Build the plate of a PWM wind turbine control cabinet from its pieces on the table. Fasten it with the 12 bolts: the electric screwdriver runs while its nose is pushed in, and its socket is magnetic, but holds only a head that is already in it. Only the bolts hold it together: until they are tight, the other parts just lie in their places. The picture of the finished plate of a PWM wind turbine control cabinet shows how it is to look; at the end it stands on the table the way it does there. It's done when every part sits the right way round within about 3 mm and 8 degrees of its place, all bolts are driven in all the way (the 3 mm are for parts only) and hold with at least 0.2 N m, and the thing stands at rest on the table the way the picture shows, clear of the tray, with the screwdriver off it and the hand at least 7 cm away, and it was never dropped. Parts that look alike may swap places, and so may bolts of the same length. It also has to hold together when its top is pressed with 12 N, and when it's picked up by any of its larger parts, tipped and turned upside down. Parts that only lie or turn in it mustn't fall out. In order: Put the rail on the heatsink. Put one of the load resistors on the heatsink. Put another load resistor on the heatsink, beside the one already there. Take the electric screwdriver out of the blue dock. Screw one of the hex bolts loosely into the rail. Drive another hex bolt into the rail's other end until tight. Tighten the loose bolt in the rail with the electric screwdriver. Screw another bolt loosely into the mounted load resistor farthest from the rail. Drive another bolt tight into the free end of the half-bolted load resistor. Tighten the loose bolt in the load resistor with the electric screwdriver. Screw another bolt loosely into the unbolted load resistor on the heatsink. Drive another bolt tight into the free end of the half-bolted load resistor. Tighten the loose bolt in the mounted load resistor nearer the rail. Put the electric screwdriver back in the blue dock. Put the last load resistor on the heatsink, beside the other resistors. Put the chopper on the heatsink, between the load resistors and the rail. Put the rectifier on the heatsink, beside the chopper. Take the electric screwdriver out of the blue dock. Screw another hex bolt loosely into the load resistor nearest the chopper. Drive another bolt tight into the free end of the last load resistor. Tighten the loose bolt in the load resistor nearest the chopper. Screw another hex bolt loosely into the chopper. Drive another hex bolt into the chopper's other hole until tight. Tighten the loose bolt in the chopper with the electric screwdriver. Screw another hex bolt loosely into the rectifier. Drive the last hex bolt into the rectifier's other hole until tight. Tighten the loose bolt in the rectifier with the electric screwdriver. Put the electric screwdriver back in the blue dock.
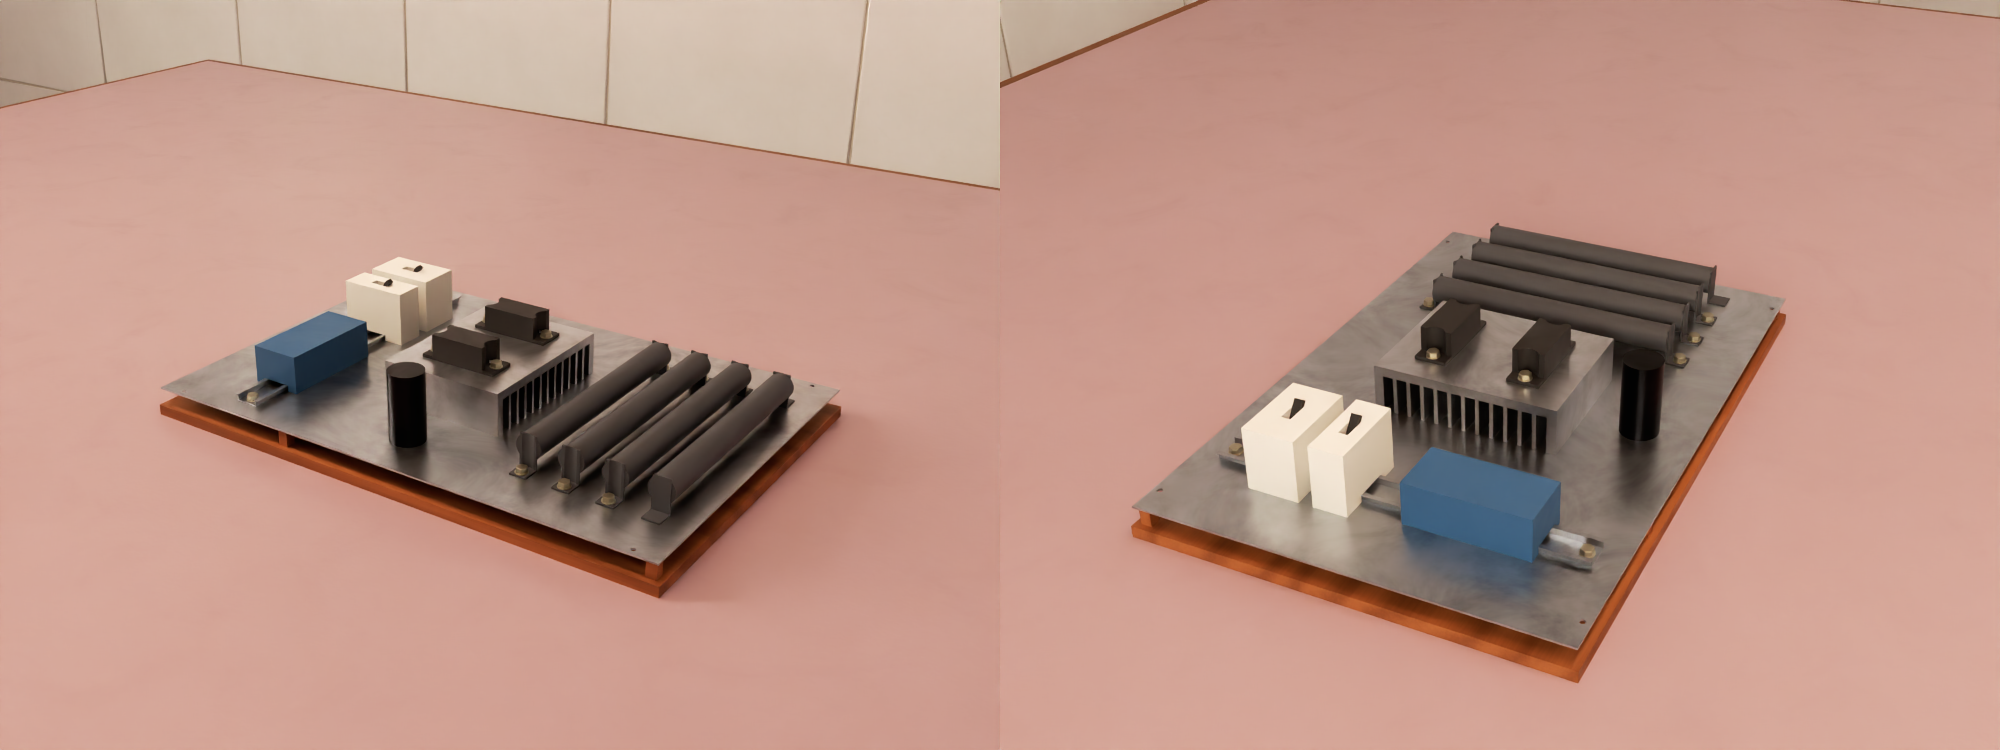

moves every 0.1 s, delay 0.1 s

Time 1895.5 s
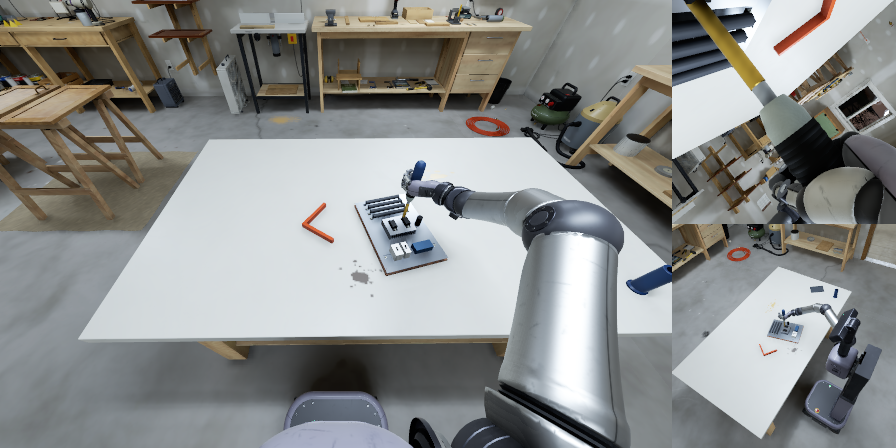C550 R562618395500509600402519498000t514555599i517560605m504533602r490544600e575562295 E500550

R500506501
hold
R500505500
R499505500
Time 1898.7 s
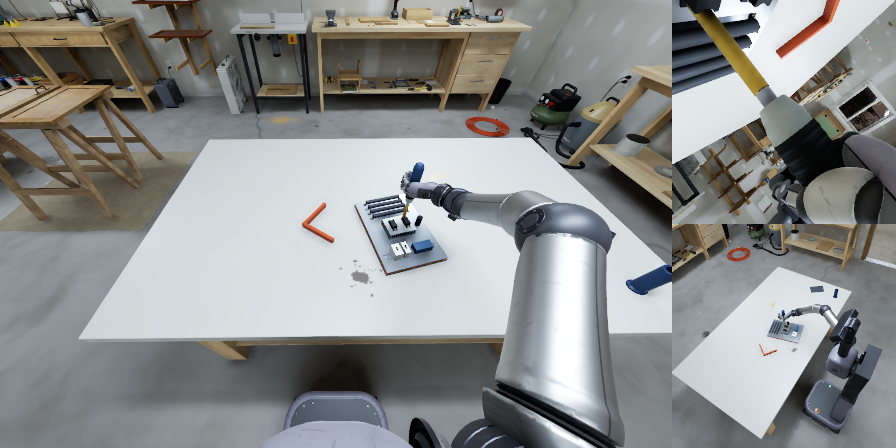C550 R562621396500510600402518498000t514554599i517560605m504533602r490544600e574564296 E500550

hold
hold
hold
hold
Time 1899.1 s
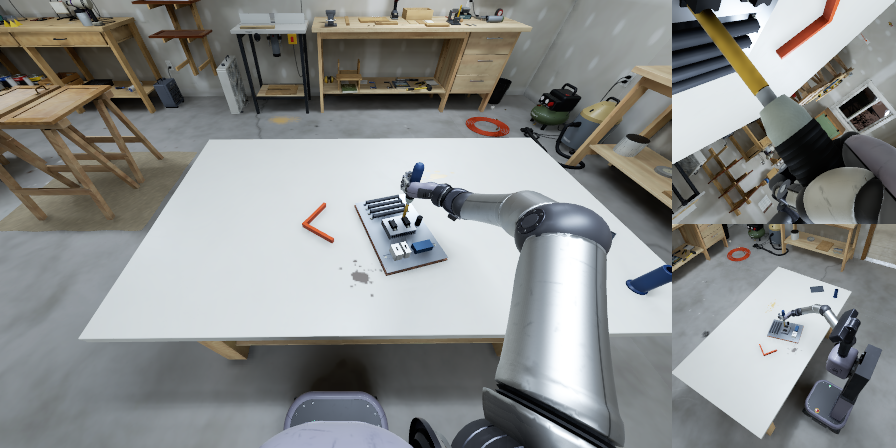C550 R562620396500510600402518498000t514554599i517560605m504533602r490544600e574564296 E500550

hold
hold
hold
R500503499
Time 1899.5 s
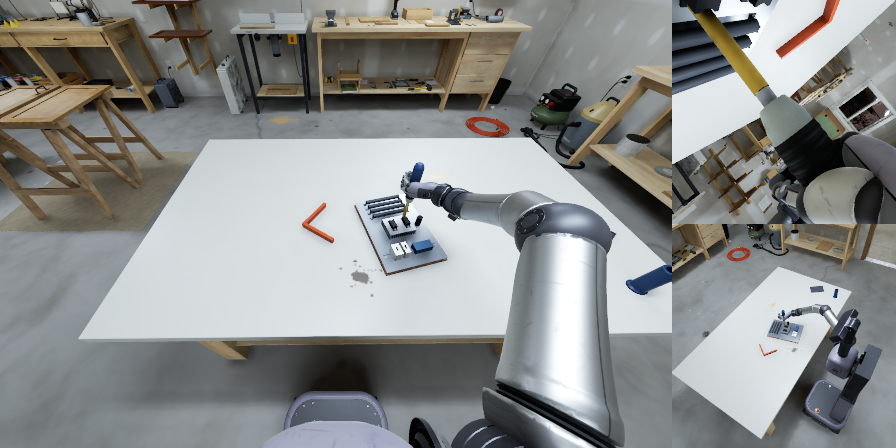C550 R562620396500510600402518498000t514554599i517560605m504533602r490544600e574564296 E500550

R500501499
R500498499
R500495498
R499493498
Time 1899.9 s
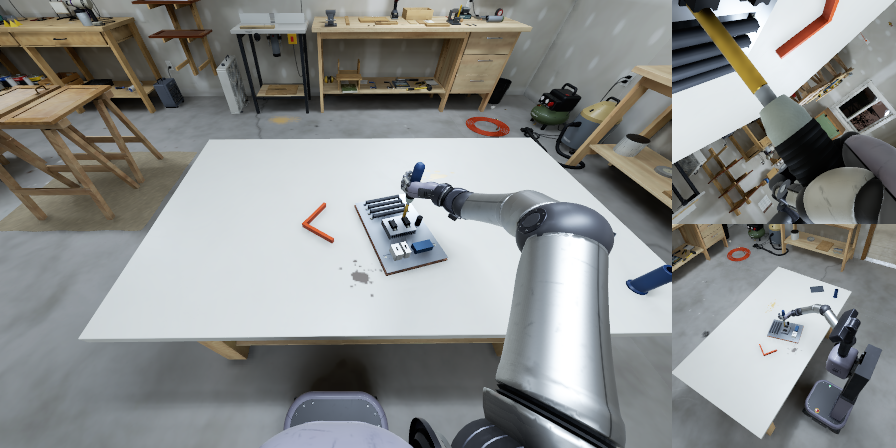C550 R562620396500510600402518498000t514554599i517560605m504533602r490544600e574564296 E500550

R499490498
R499484499
R498480499
R498483499
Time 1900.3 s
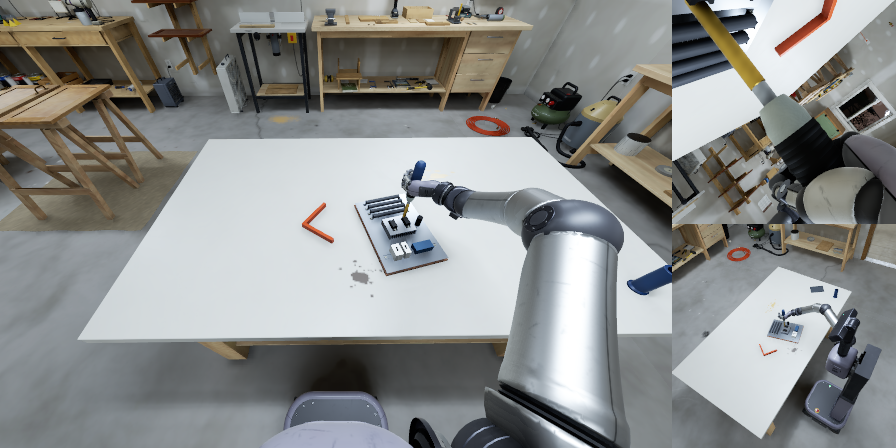C550 R562618395500509600402519498000t514554599i517560605m504533602r490544600e574561294 E500550

R498488500
R499493500
hold
hold
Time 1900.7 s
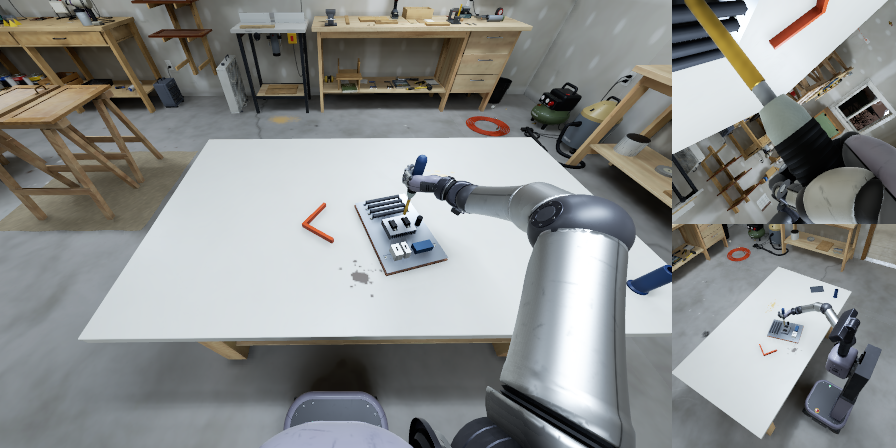C550 R562614396500509600402519498000t514554599i517560605m504533602r490544600e574559294 E500550

hold
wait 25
R499497499
R499491499
R500482498
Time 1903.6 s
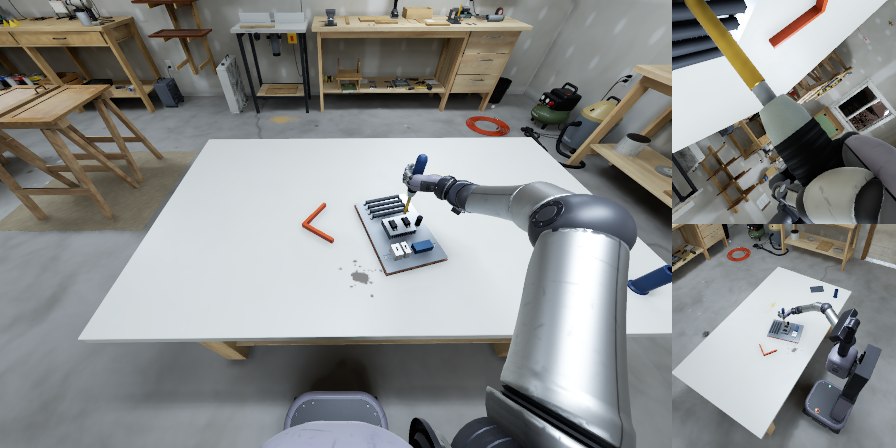C550 R562613396500509600402519498000t514554599i517560605m504533602r490544600e574559294 E500550

R499470498
R498458498
R498453498e500472489
R498456499
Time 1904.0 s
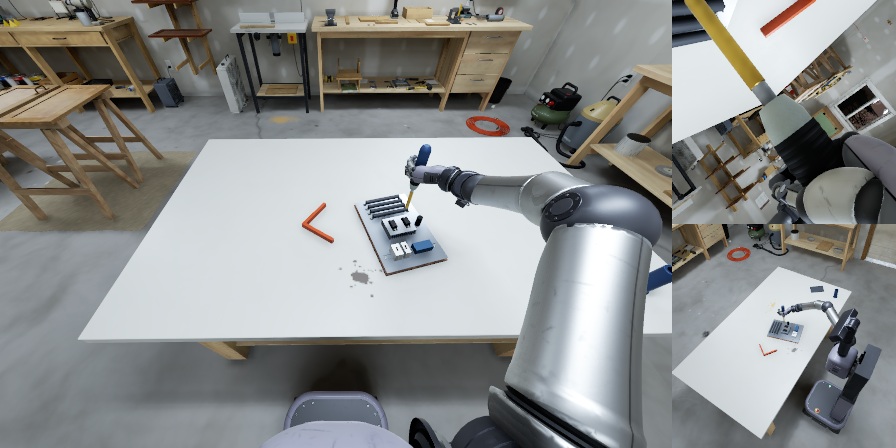C550 R562604395500509600402519498000t514554599i517560605m504533602r490544600e574554292 E500550

R498466499
R499478500
R499487500
Rm500496498
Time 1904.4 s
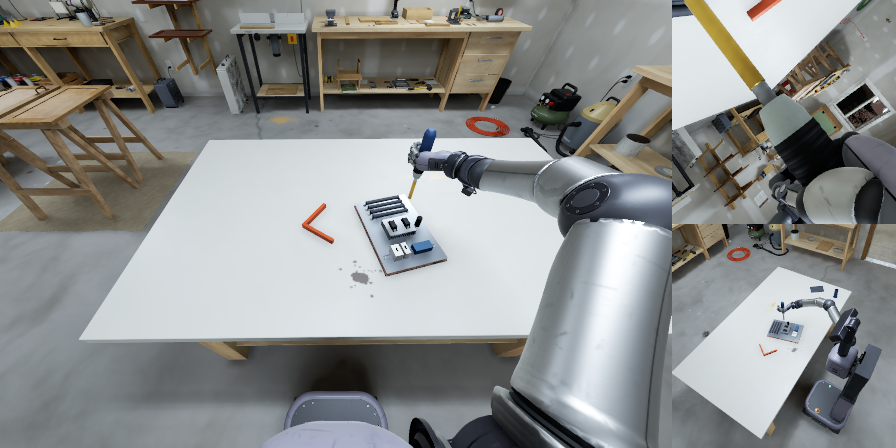C550 R562595396500509600402519498000t514554599i517560605m504533602r490544600e574548290 E500550

hold
hold
Ri500494499
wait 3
B499498500
B498493500
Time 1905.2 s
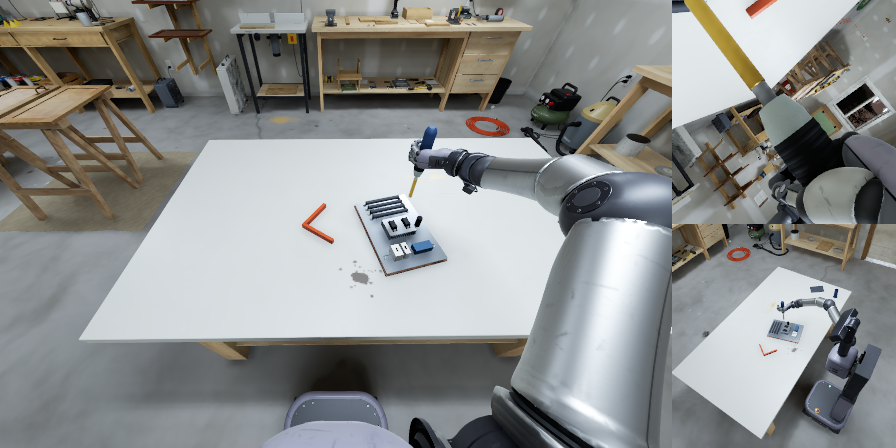C550 R562594396500509600402519498000t514554599i518560605m504533602r490544600e574547289 E500550

B496485500
B494477500
B491470500
B489464500
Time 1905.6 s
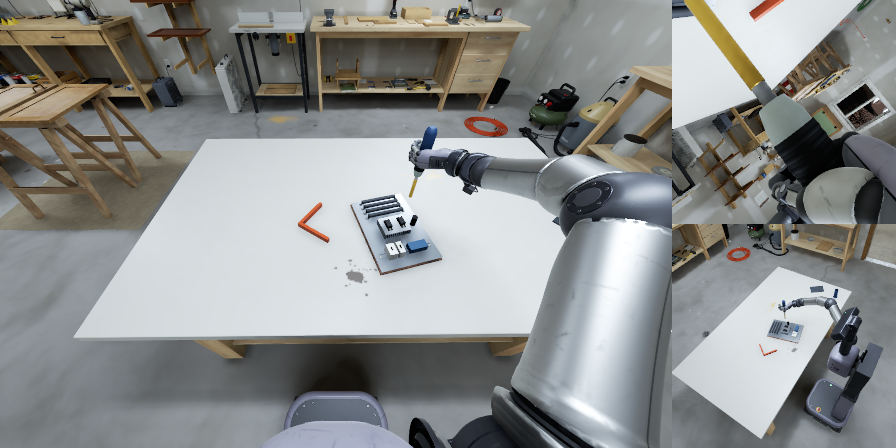C550 R562594396500509600402519498000t514554599i518560605m504533602r490544600e575547289 E500550

B487458500
R499498498 B486453500
B485447500
B484442500
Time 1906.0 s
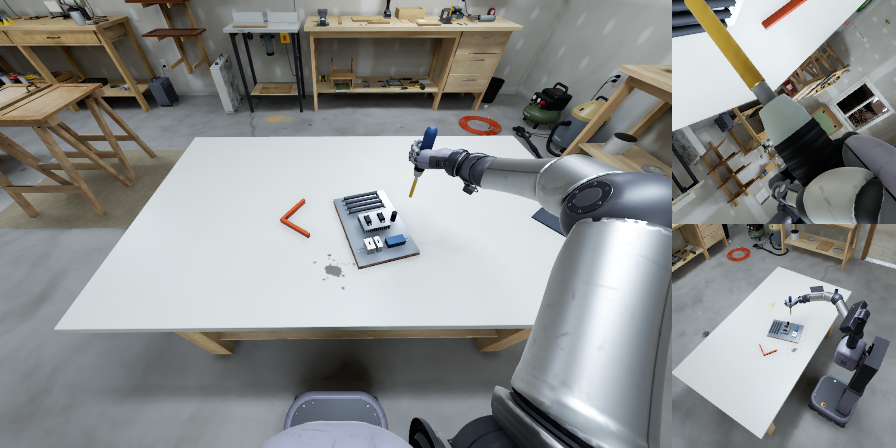C550 R562594396500509600402519498000t514554599i518560605m504533602r490544600e574547289 E500550

B482439500
B481436500
B480434500
B480432500
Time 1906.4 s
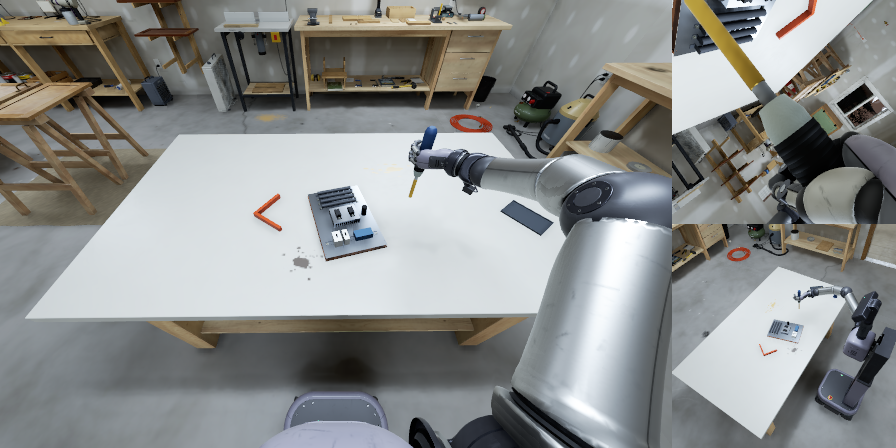C550 R562594396500509600402519498000t514554599i518560605m504533602r490544600e574547289 E500550

B480432500
B480432500
B480433500
B481434500
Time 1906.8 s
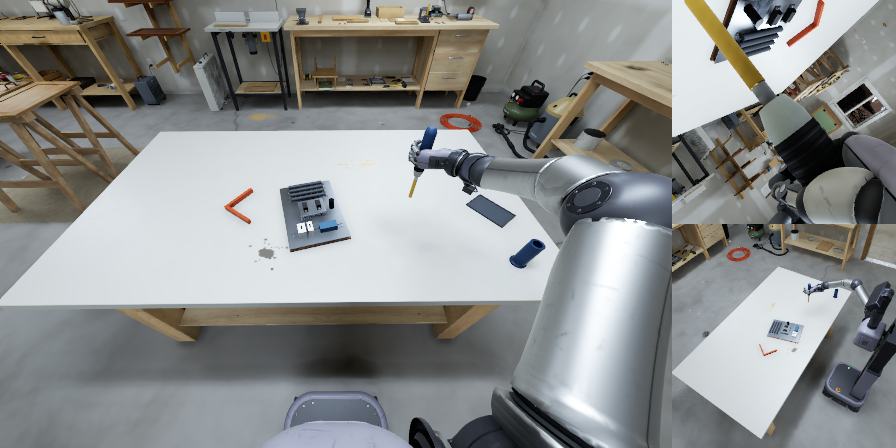C550 R562594396500509600402519498000t514554599i518560605m504533602r490544600e573547289 E500550

B482437500
B483441500
B484445500
B485450500
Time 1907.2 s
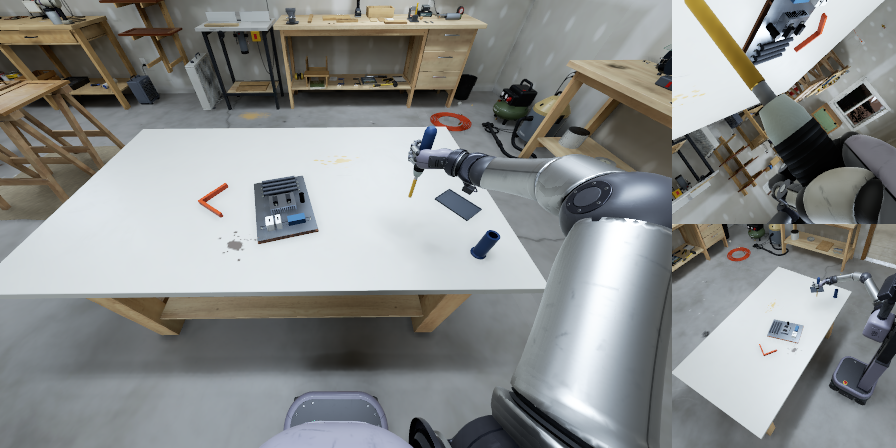C550 R561594396500509600402519498000t514554599i518560605m504533602r490544600e573547289 E500550

B486455500
B488461499
B491467500
B493474500
